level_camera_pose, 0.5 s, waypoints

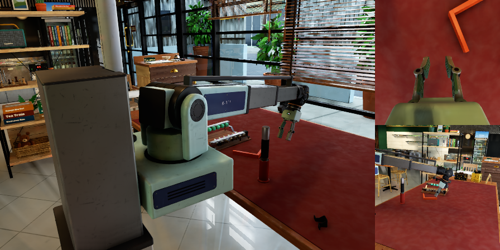R 452 501 1300, -34 91 -24, -59 0 81, 36. Base. Camera 593, -1 31 95, 100 4 0
R613625575466591476441500581036 B500500500

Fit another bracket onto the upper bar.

R613625575467591476441500581036 B501364499
